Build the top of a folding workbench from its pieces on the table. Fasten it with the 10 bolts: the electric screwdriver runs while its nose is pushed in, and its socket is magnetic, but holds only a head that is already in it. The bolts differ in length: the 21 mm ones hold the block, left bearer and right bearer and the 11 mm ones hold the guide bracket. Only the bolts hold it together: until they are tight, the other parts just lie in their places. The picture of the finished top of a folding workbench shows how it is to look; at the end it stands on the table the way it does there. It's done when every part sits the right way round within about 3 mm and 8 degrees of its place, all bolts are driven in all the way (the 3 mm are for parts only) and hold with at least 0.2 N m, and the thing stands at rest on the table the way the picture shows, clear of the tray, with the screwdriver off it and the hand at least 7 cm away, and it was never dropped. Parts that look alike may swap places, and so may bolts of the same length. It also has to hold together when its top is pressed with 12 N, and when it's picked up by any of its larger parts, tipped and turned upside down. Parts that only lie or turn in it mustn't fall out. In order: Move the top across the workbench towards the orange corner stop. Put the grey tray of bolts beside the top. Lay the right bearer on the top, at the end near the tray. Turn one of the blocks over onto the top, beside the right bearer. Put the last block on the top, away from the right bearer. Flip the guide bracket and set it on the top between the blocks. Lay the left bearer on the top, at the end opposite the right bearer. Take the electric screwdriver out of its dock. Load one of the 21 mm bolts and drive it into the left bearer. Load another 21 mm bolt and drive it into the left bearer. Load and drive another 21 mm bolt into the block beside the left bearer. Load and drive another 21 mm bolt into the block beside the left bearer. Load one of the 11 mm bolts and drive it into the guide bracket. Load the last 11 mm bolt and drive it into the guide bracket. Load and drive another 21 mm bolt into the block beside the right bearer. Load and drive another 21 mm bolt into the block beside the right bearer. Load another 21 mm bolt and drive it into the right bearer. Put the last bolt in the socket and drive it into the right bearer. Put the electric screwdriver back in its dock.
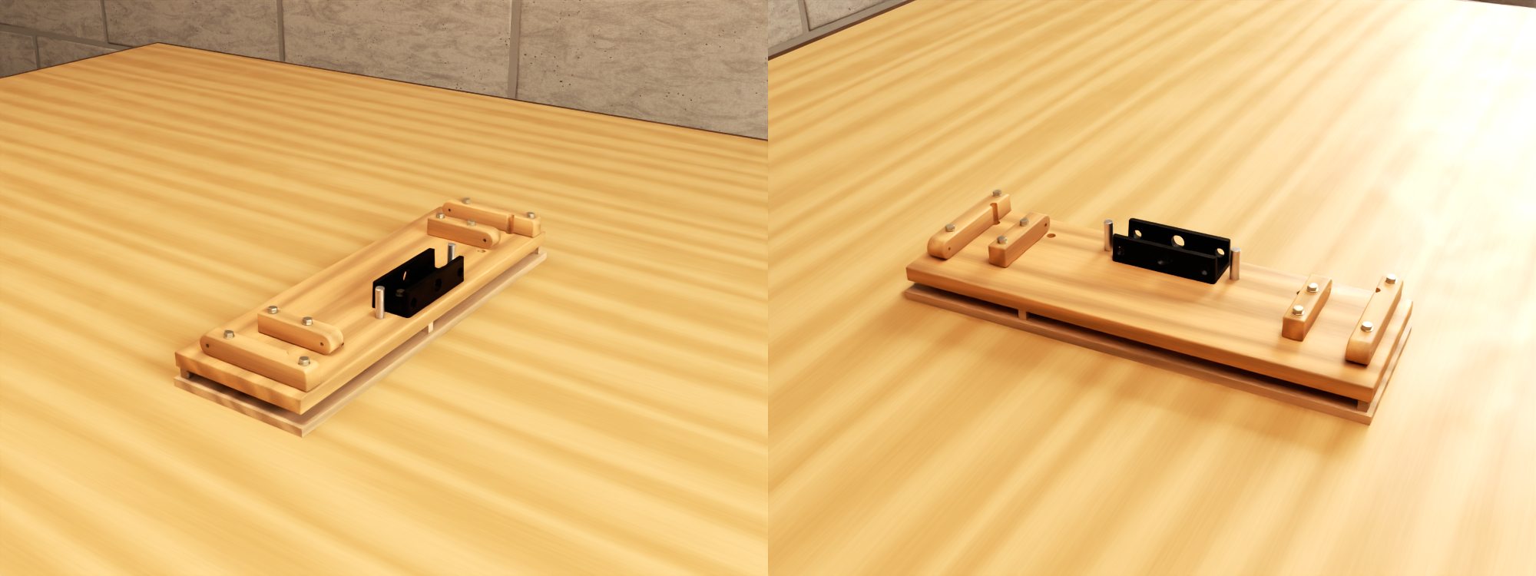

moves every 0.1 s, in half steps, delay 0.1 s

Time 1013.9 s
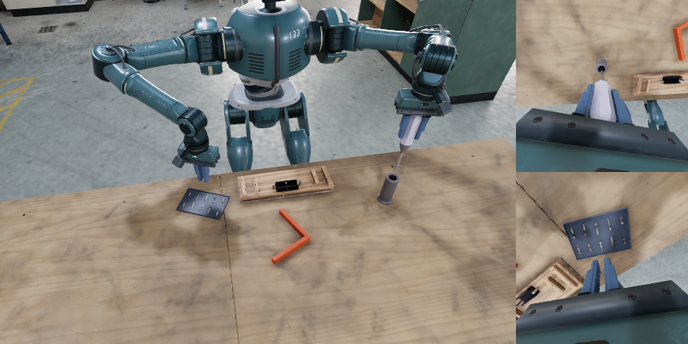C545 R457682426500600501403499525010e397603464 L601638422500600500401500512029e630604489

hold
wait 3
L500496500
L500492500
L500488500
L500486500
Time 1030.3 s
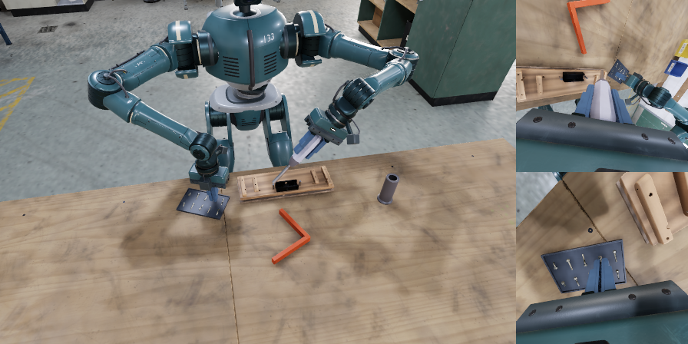C545 R466696420504600500597496475002e398610443 L530649419441580491421440486029e609617483

R550458495512542472500
R558458492514550467500
R562462491519552465500
R565464490524552464500
R567474491527552466500
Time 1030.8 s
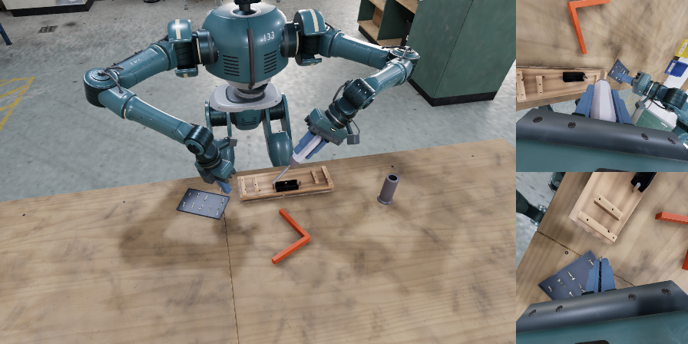C545 R480685418532595506574479436002e396612444 L530650419441580491421440486029e609616483

R567486491529550467500
R567498491533548468500
R565506490535544469500
R561512489534540471500e516540492
R553514492531534474500
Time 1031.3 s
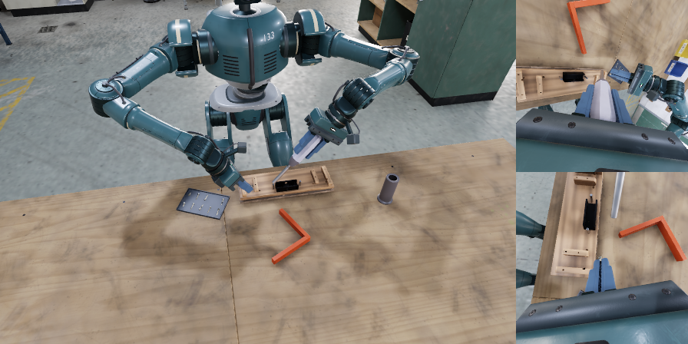C545 R497683416561578511533487407002e400621442 L530650419441580491421440486029e609617483

R540510493523524481500
R526502494514516488500
R514502497507508494500
hold
hold
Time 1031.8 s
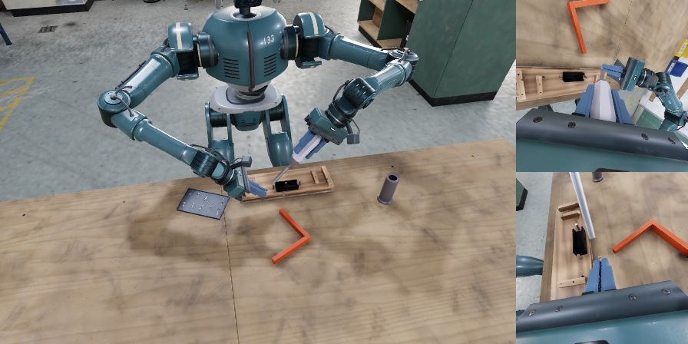C545 R505685414572568511516499401002e402626442 L530649419441580491421440486029e608618483

hold
hold
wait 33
L498504499
L493512497
L485520494
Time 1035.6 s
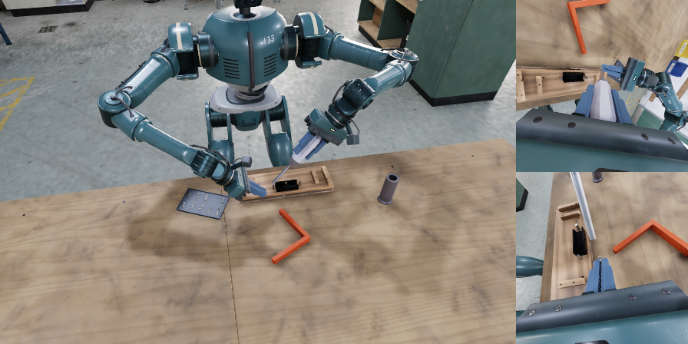C545 R505685414572568511517499401002e402626442 L529651418441580491421440486029e608618482

L482524492
L483522495e492502492
L488516497
R500500500 L492508499
L494508498
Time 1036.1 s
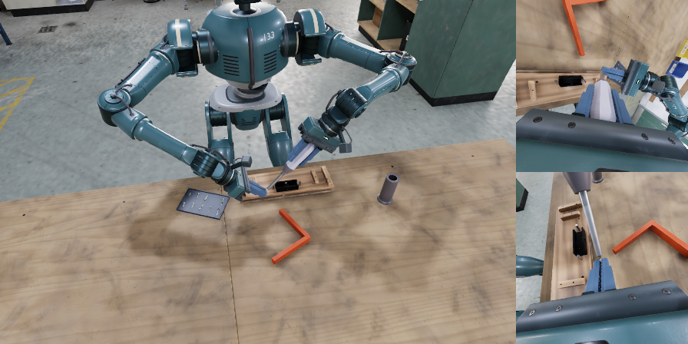C545 R505685414572568511517499401002e402625442 L525656417441580491421440486029e606619480

L496502498
L500502500
L500502500
L500502500
hold
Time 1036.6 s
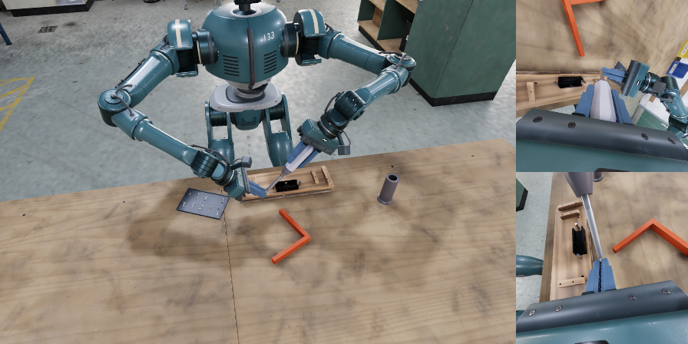C545 R505685414572569511517499401002e402625442 L525657417441580491421440486029e606620480

L499500502498500499500
hold
hold
L498502499
hold
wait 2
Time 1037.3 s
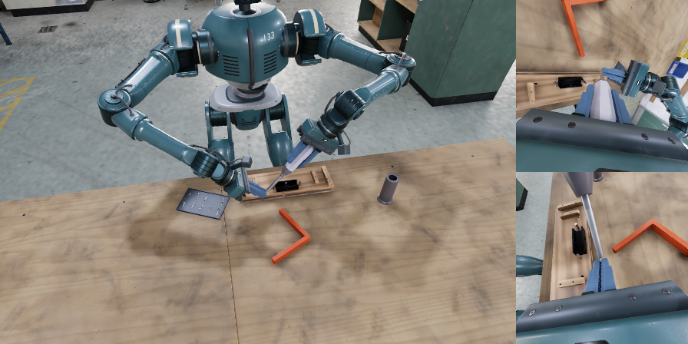C545 R505685414572569511517499401002e402625442 L525656417441580490421440487029e606620480

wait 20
L500500500
L502498501
L504496502
L504496502500500500500
hold
L498498499
L496500498
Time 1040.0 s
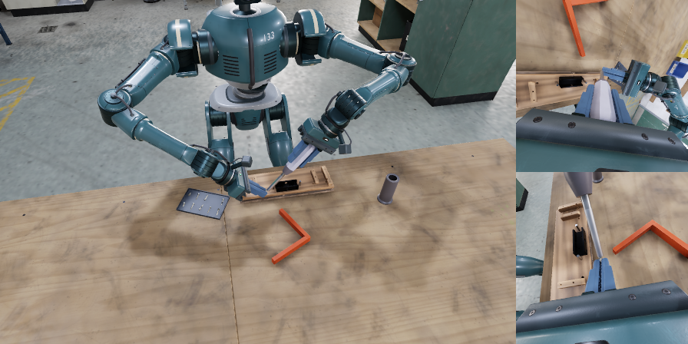C545 R505685414572568511517499401002e402625442 L526656417441580491421440486029e606620480

L496502498
L497502501
R500498500
hold
hold
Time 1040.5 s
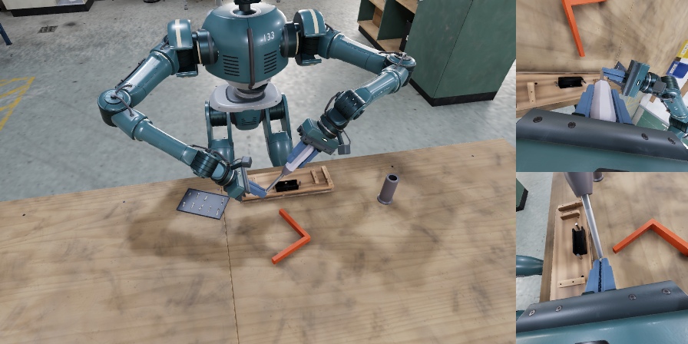C545 R505685414572569511517499401002e402625442 L525656417441580490421440487029e606620480

hold
hold
hold
hold
hold
hold
hold
hold
hold
L498502499
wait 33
L499500502
L501498503
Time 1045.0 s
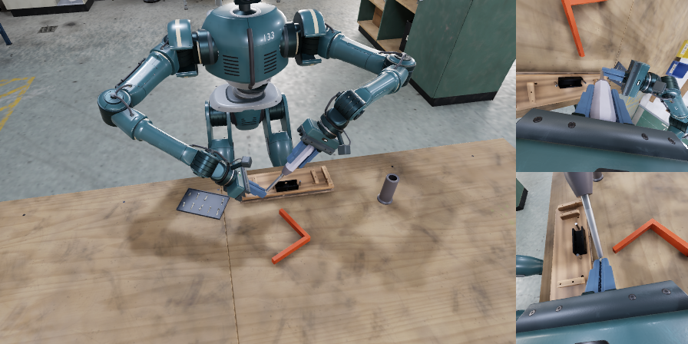C545 R505685414572569511517499401002e402625442 L525656417441580490421440486029e606620480

L501496503
L502496501
L500496500
L498498499
L496500498
hold
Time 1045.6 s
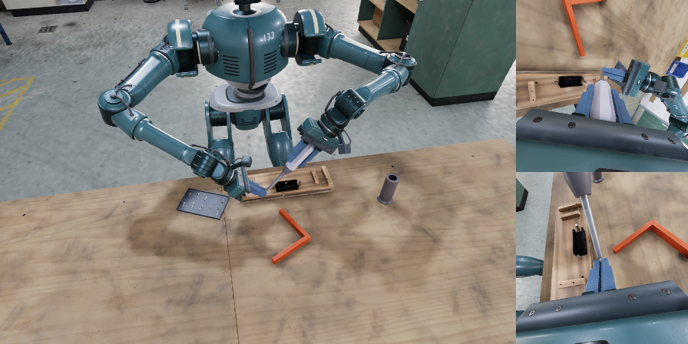C545 R505685414572568511517499401002e402625442 L525656417441580491421440487029e606620480

L498502499
hold
hold
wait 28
L496504500
L494506500
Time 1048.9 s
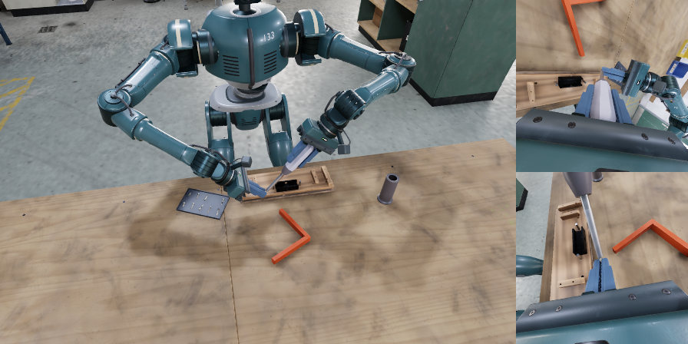C545 R505685414572569511517499401002e402625442 L525656417441580491421440487029e606620480

L492510499
L491512501
L491512501
L491508501
hold
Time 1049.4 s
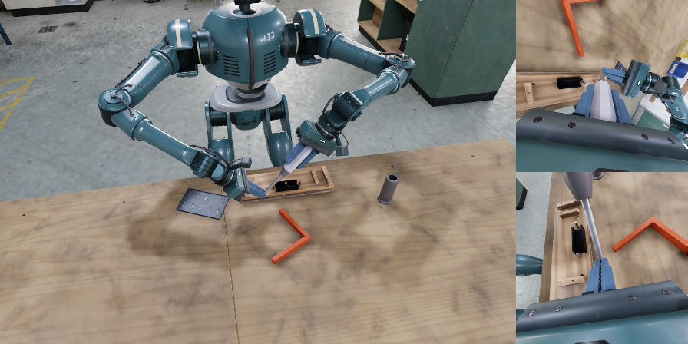C545 R504686414571569511517499401002e402625442 L524658417441580491421440486029e606620480

hold
L498498499
L500496500
L502494501
L502496501
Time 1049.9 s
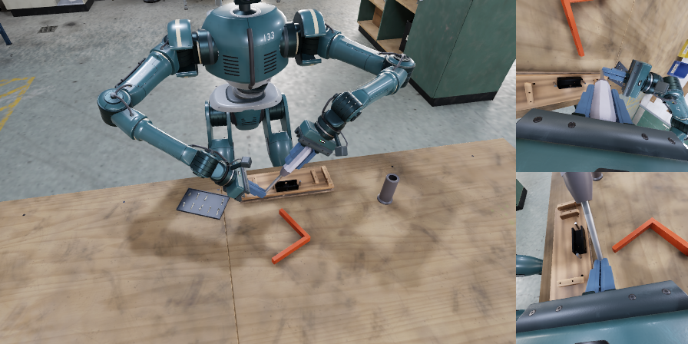C545 R505685414572569511516499401001e402625442 L524658417441580491421440486029e606620480

hold
hold
L498498499
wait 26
L500498500
L503496499
L503494499
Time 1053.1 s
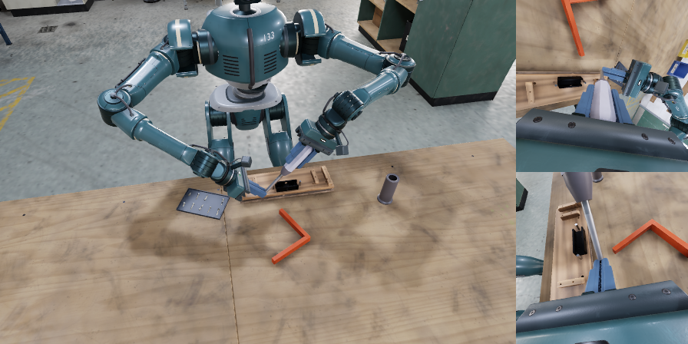C545 R505685414572569511517499401002e402625442 L524657417441580491421440486029e606620480

L502494501
hold
hold
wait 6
L498498499
hold
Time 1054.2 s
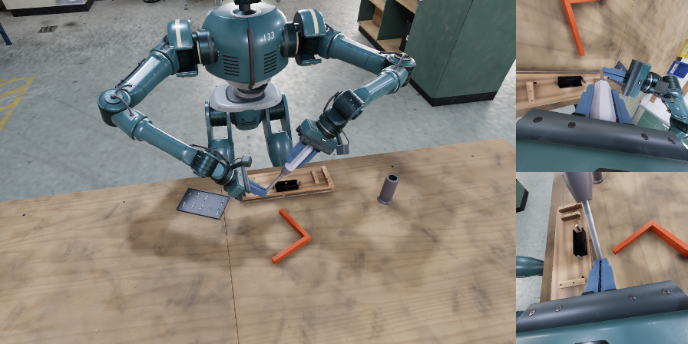C545 R505685414572568511517499401002e402625442 L525657417441580491421440486029e606620480

L498498499
hold
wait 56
R502502501500500500514
R502502501500500500511
hold
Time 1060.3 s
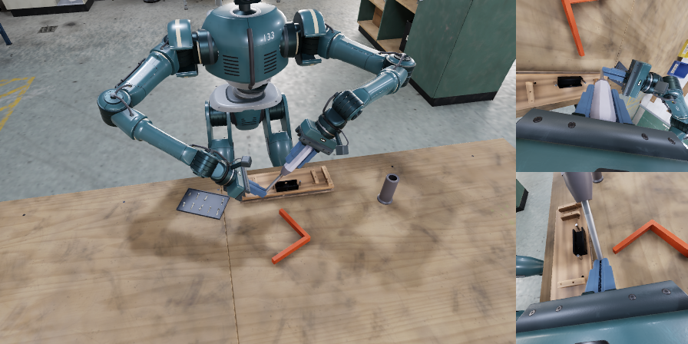C545 R505685414572568511517499401009e402625442 L524657417441580490421440487029e606620480

hold
hold
R496496500 L502498501
R492492499 L504494502
R486488496 L508488501
R484484496 L510484502
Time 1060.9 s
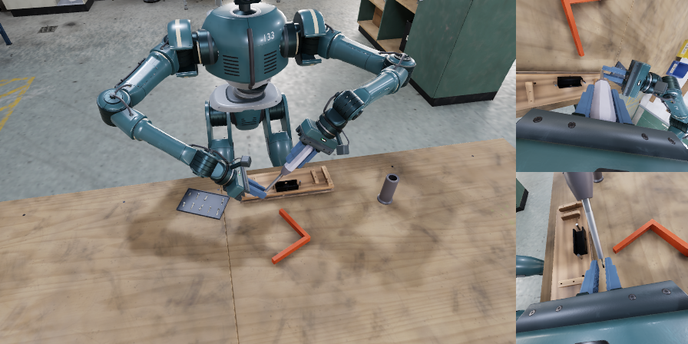C545 R504684414572568511517499401013e401624442 L525656417441580490421440486029e606620480

R484484497 L510486502
R487486499500500500503 L508488501
R499490502499502502500 L513492505500500496500
R514492508499506502494 L524492510501500487500
R533490518496512505500 L543492522504500476500
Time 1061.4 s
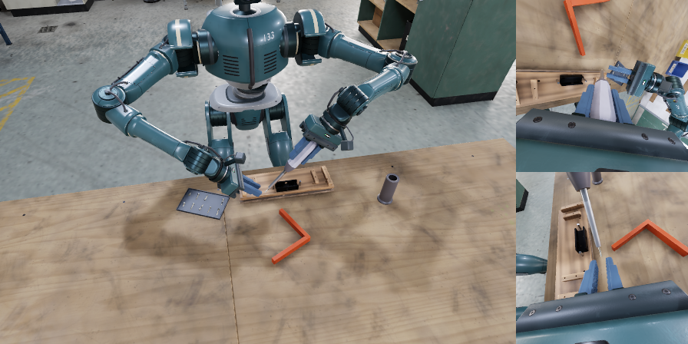C545 R502681414572569510515498401016e399622443 L528654418443581491420442486029e608617482

R547490526492518508493 L560490532506500466500
R557486529492520508500 L571488538506500459500
R561486530493520506500e572406478 L572484539506500459500
R559486531495520507500 L569484538506500459500e507462514
R550488530496518505500e589402494 L561488530506500466500
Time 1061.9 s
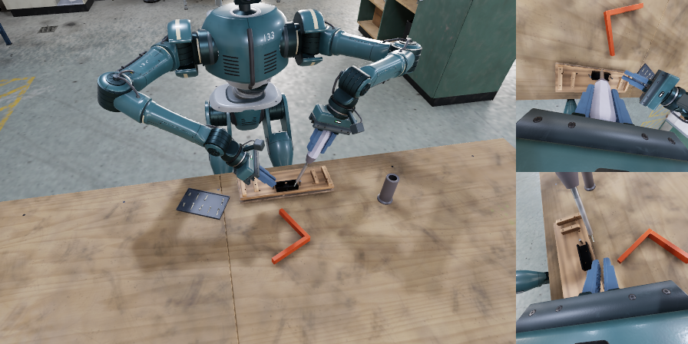C545 R515678421568573495500493400007e415601438 L544651427472596495405472484029e610609485

R544490529498516504500e556462495 L551492524505500472500
R540496530499516502503e524522490 L543498520506500476500
R550494530499518502503 L536500517503500477500
R565498536499522502496 L531508515501500481500
R577508543500524500489 L522512509503500488500
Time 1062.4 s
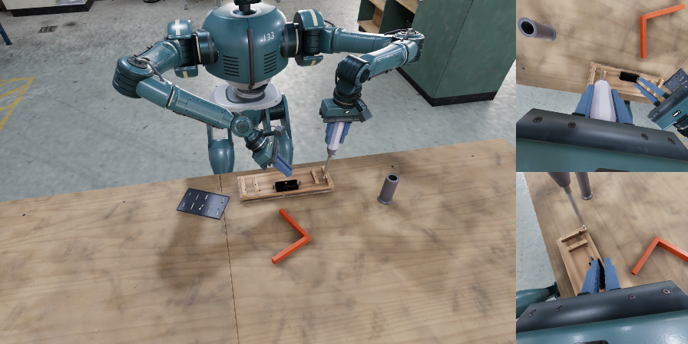C545 R528676429564575484485491401006e427603435 L556650433496600499401496483029e611605488

R578520546501524498500 L511512505502500494500
R576526545503524497500e586558497 L502508501
R576526547506522496500
R569530547508520497500 L500500500
R560536538508516497500
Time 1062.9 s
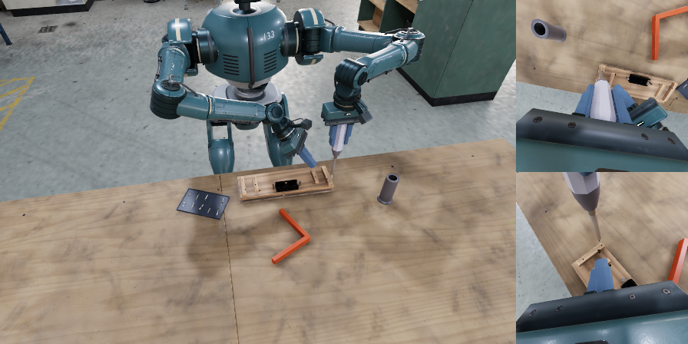C545 R549681441561574473465495406000e449618435 L559653434500600500401500483029e611605488

R545534528506512496500e552540515
R531534519503508497500
R517530511
R505524504
R500514500
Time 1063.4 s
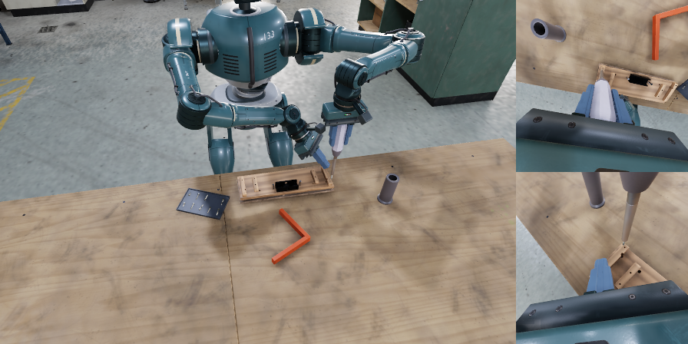C545 R558690447560574471457499410000e457627438 L559653434500600500401500483029e611605488

R500508500
hold
R500508500502500501500
hold
hold
hold
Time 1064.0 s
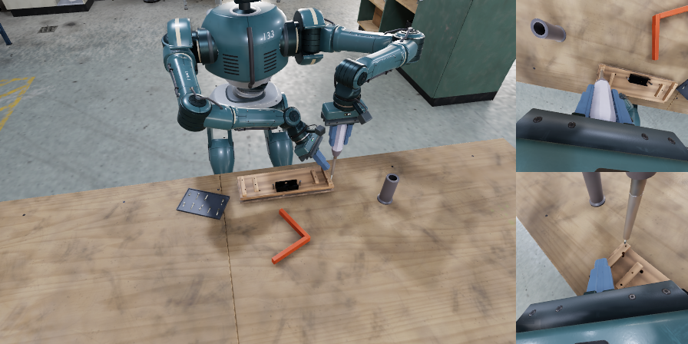C545 R558691447561574471458499409000e457627438 L559653434500600500401500483029e611605488

hold
hold
hold
hold
hold
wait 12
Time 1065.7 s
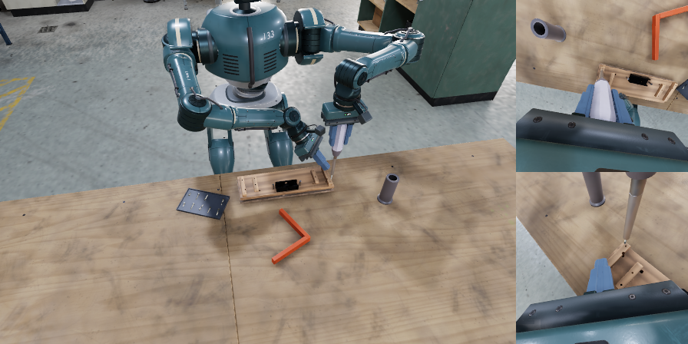C545 R558691447561574471458499409000e457627438 L559653434500600500401500483029e611605488

hold
hold
hold
hold
hold
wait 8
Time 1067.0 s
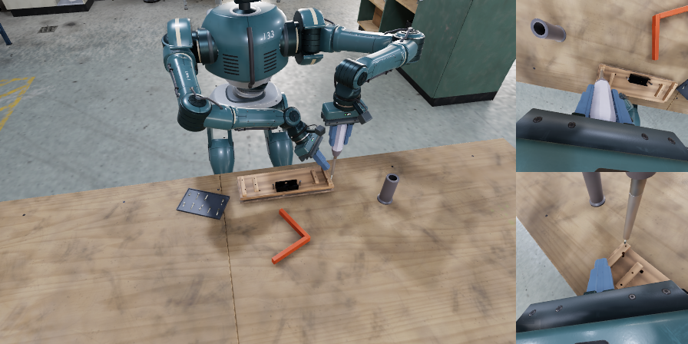C545 R558691447561574471458499409000e457627438 L559653434500600500401500483029e611605488

hold
hold
hold
hold
hold
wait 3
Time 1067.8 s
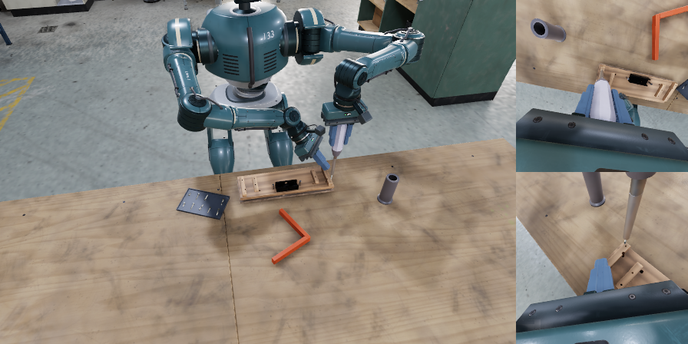C545 R558691447561574471458499409000e457627438 L559653434500600500401500483029e611605488

hold
hold
hold
hold
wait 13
L501502498
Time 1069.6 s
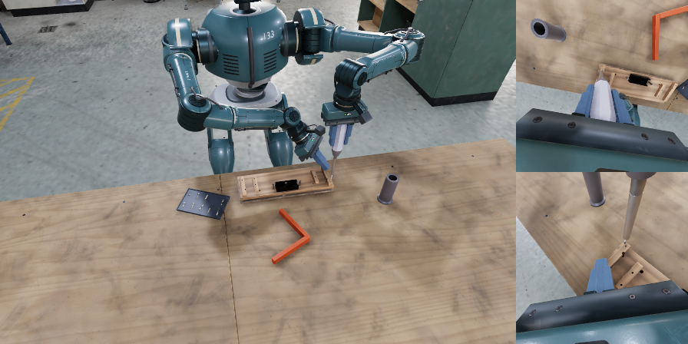C545 R558691447561574471458499409000e457627438 L559653434500600500401500483029e611605488

L499504497
L500506496
L500506496
L499508497
L499506497
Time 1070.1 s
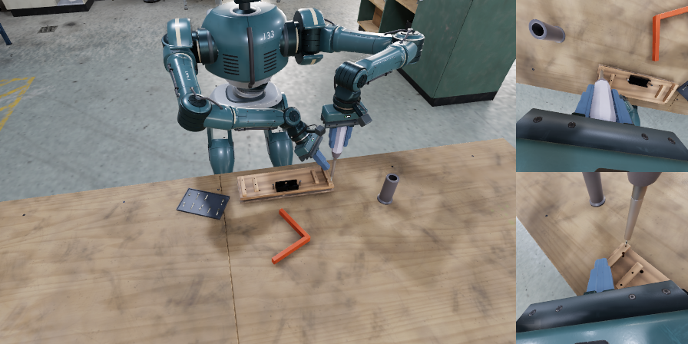C545 R558691447561574471458499409000e457627438 L558654433500600500401500483029e611606487

L499504497
L501504498
L500506500
L500504500
L500508500
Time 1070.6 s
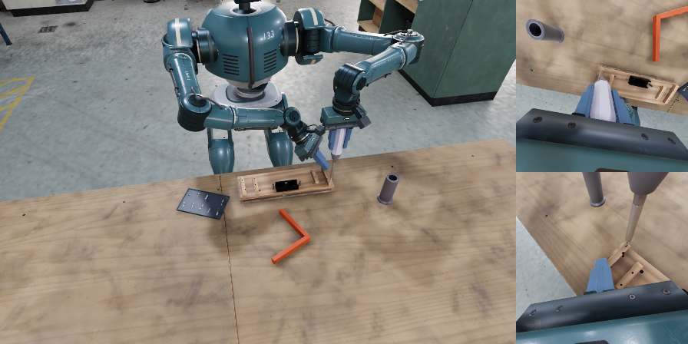C545 R558691447561574471458499409000e457627438 L558655433500600499401500483029e611606487

L500510500
L502508501500500500500
L502508501
hold
hold
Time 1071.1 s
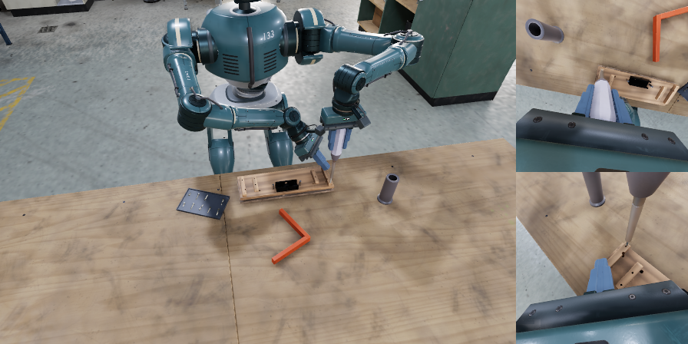C545 R558691447561574471458499409000e457627438 L558656433500600499401500483029e611606487

hold
hold
hold
hold
hold
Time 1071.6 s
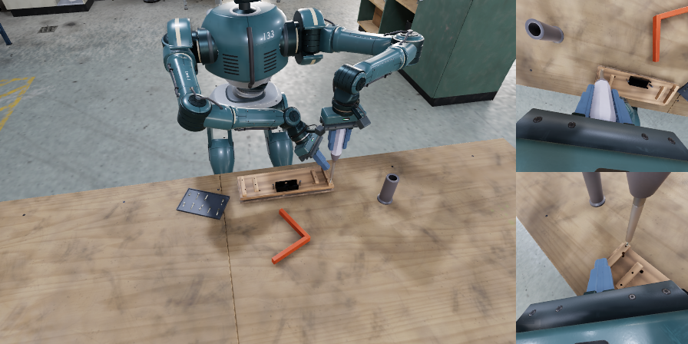C545 R558691447561574471458499409000e457627438 L558656433500600499401500483029e611606487

hold
hold
hold
hold
hold
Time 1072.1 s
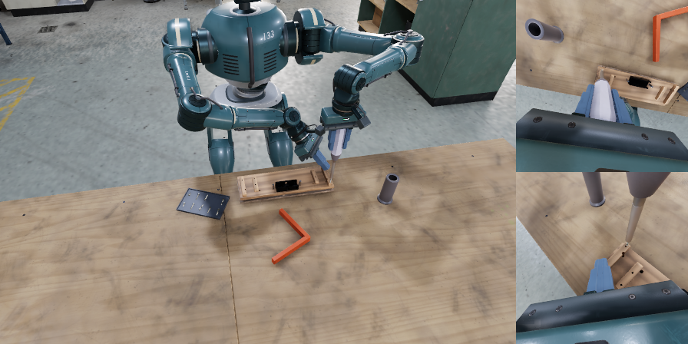C545 R558691447561574471458499409000e457627438 L558656433500600499401500483029e611606487

hold
hold
hold
hold
hold
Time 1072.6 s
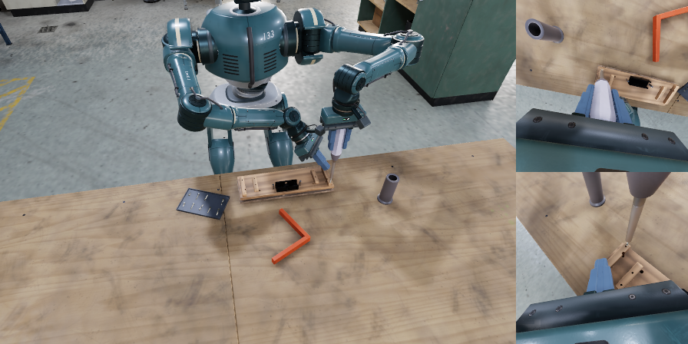C545 R558691447561574471458499409000e457627438 L558656433500600499401500483029e611606487

hold
hold
L502506501
L502504501
L502500501
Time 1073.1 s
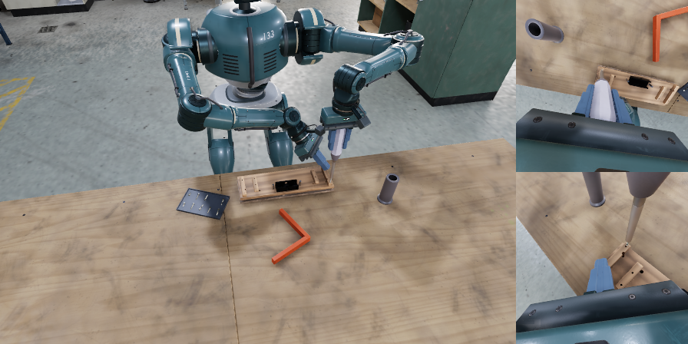C545 R558691447561574471458499409000e457627438 L558656433500600499401500483029e611606487

L502498501
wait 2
L500504500
L500506500
L500508500
L502510501
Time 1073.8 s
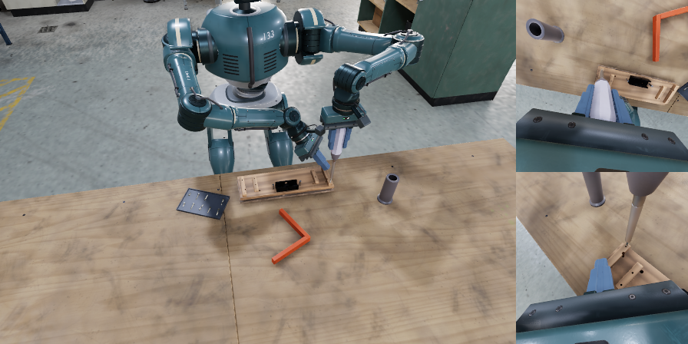C545 R558691447561574471458499409000e457627438 L558656433500600499401500483029e611606487

hold
hold
hold
hold
hold
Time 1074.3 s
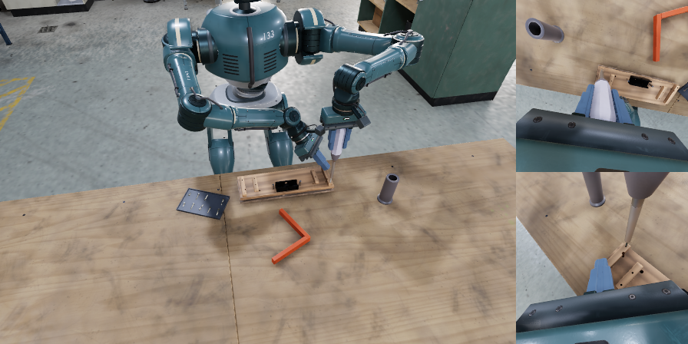C545 R558691447561574471458499409000e457627438 L558656433500600499401500483029e611606487

hold
hold
hold
hold
hold
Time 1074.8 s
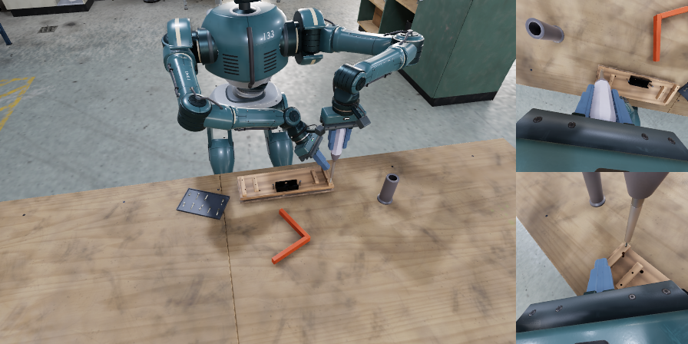C545 R558691447561574471458499409000e457627438 L558656433500600499401500483029e611606487

hold
hold
hold
hold
hold
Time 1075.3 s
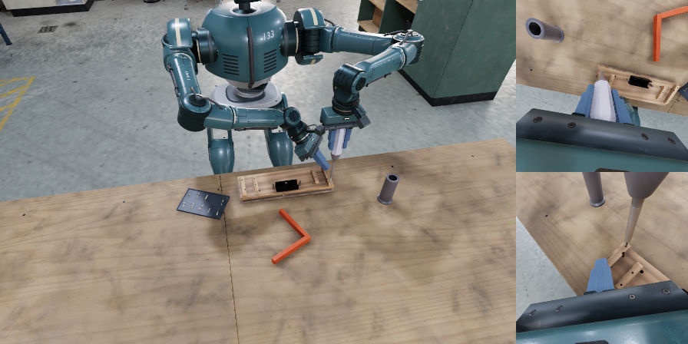C545 R558691447561574471458499409000e457627438 L558656433500600499401500483029e611606487

hold
hold
hold
hold
hold
